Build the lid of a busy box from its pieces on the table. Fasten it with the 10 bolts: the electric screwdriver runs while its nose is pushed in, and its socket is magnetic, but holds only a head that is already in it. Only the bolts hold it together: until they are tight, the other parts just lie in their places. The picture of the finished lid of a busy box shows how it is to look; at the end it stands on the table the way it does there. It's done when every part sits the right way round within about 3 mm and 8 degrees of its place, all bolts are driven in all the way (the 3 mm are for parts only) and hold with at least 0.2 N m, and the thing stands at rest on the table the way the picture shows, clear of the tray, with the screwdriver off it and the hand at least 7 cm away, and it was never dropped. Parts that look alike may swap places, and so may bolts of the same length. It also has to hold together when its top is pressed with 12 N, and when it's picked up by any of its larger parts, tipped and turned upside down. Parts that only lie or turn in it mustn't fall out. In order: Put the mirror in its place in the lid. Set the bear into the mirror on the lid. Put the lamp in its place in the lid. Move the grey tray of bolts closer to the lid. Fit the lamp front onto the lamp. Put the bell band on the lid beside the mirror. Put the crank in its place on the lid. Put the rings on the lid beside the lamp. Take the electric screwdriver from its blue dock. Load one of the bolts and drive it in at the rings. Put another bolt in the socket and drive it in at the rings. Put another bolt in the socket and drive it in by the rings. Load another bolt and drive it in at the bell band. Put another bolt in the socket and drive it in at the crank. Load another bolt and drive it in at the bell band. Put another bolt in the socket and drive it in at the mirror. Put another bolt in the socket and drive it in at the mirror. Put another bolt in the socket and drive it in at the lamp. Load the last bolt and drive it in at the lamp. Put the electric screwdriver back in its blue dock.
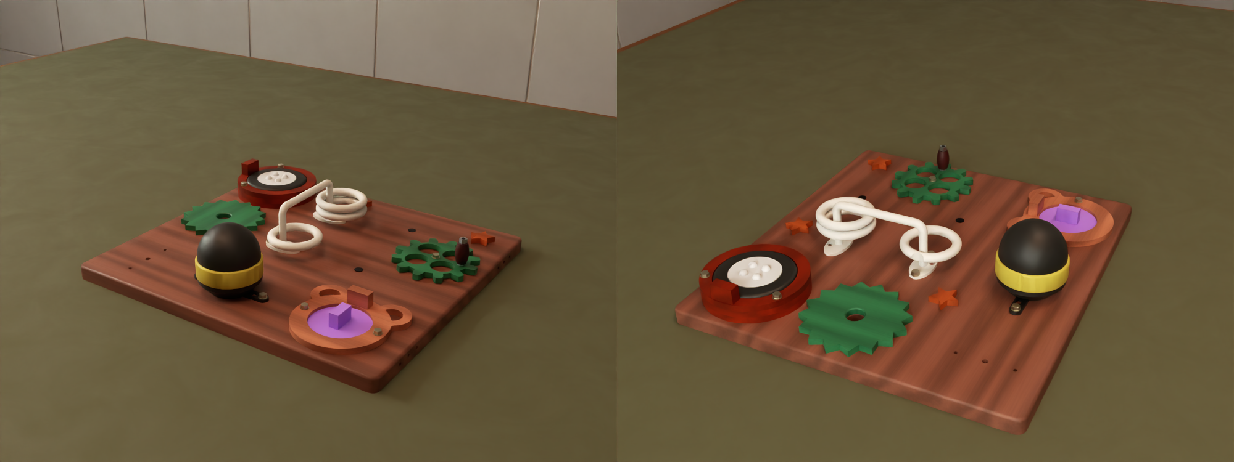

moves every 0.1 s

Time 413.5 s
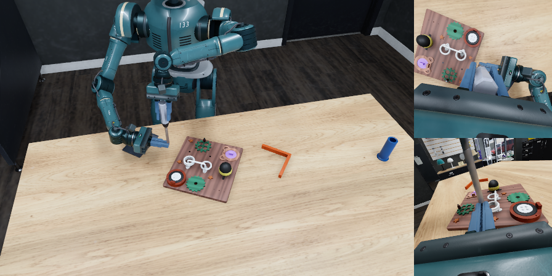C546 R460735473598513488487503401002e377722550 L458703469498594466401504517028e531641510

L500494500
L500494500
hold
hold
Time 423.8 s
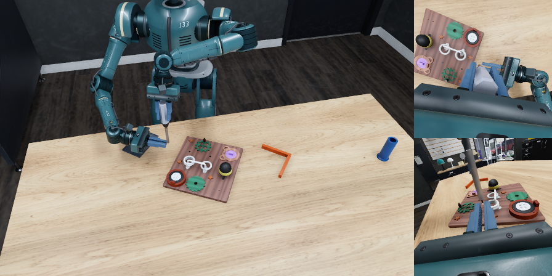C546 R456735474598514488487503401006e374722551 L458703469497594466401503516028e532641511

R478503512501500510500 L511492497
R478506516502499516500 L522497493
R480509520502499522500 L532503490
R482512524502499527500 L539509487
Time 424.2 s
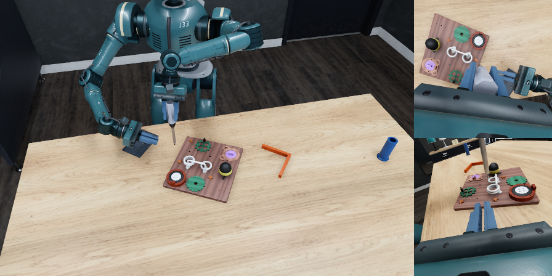C546 R448738481593536489487502401006e361715555 L467701466498594466401504517028e539641512

R482512527503499530500 L544512486
R481512527503498530500 L545513486e531509510
R480512526503498531500 L545513485
R480511525504499530500 L538512487
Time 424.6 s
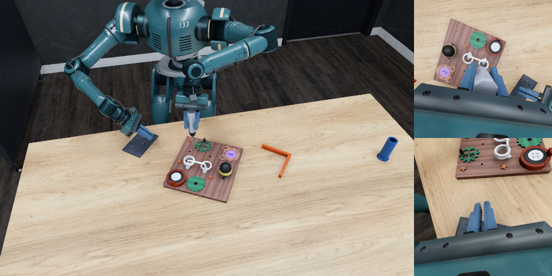C546 R441745492567574493489501401006e350701554 L486707459497594466401503517028e553646516

R479509525504499530500 L531515490
R478509526504498531500 L522518492
R478509526504498531500 L512520495
R479508524504498528500 L505518498
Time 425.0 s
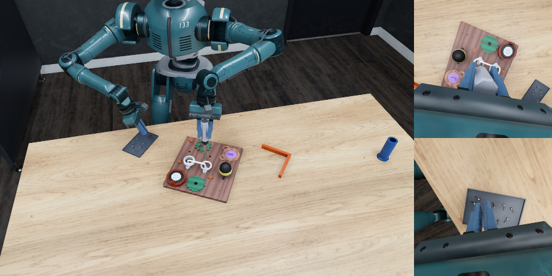C546 R432750503528596498490501400006e350692549 L496715456498594466401503517028e559651518

R481506521504498525500 L502516500
R486504516504498519500 L500512500
R492502510503499513500 L499508500
R496501506502500507500 L499503500
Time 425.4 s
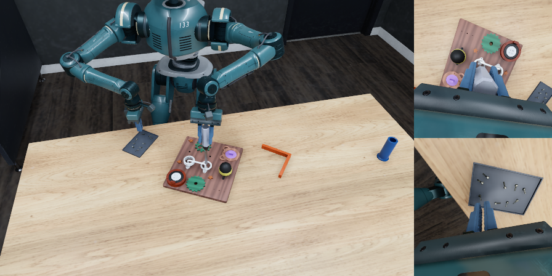C546 R425753510501600503492503400006e354689544 L497721456498594466401504517028e559654517

L500500501
R500500501500500501500
hold
hold
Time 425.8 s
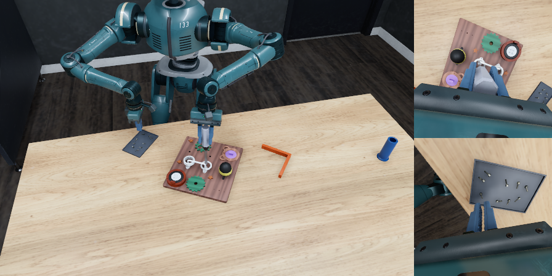C546 R425753511496600504491503400006e355688543 L497721456498594466401504517028e559654517

hold
hold
hold
hold
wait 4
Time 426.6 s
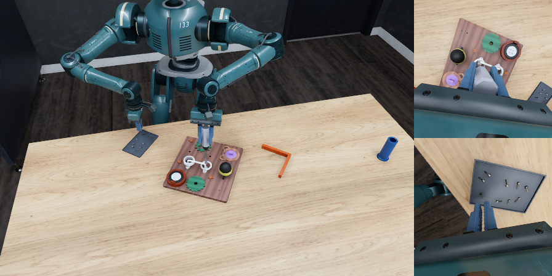C546 R425753511496600504491503400006e355688543 L497721456498594466401504517028e559654517

hold
hold
hold
hold
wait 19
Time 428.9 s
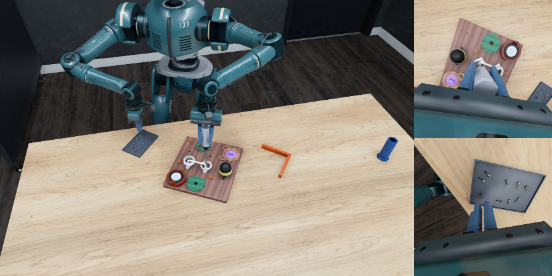C546 R425753511496600504491503400006e355688543 L497721456498594466401504517028e559654517

hold
hold
hold
hold
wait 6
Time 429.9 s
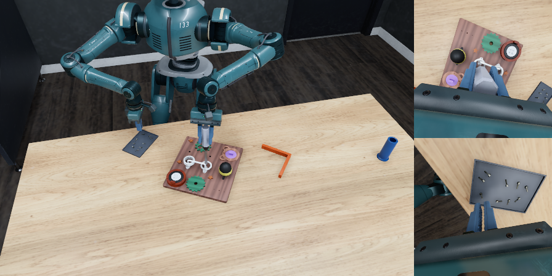C546 R425753511496600504491503400006e355688543 L497721456498594466401504517028e559654517

hold
hold
hold
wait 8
R500503500500499500500
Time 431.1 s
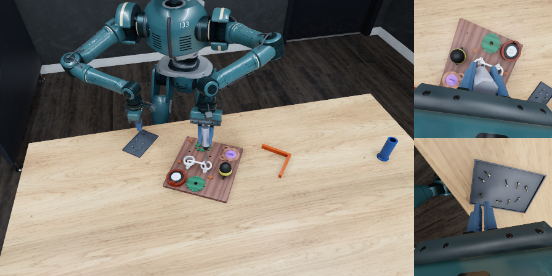C546 R425753511496600504491503400006e355688543 L497721456498594466401504517028e559654517

R500505501 L500500500
R500509501500498500500 L500502500
R500513501500498500500 L500504500
R500515501500498500500 L500505500
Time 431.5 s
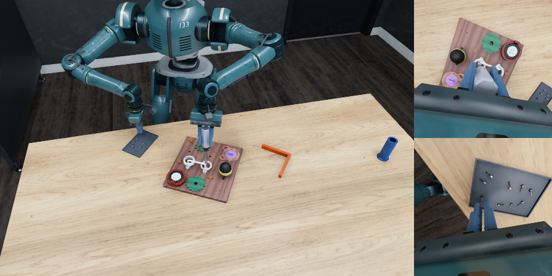C546 R425758511496600504494503400006e355690543 L497723456498594466401504516028e559654517

R500515501 L500505500
R500512500 L500505500
R500508500 L500505500
R500505500 L500503500
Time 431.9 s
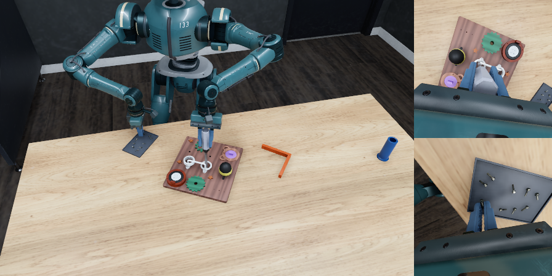C546 R425763512496600504495503400006e356692544 L497725456498594466401504517028e558655517

R500504501 L500502500
hold
R500502501500499500497
hold
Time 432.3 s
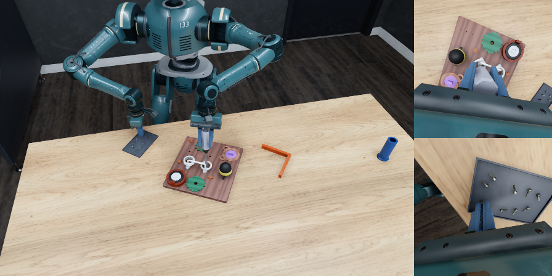C546 R425763512496600503496503400002e356693544 L497725456498594466401504517028e558655517

hold
hold
R500502499500501500497
hold
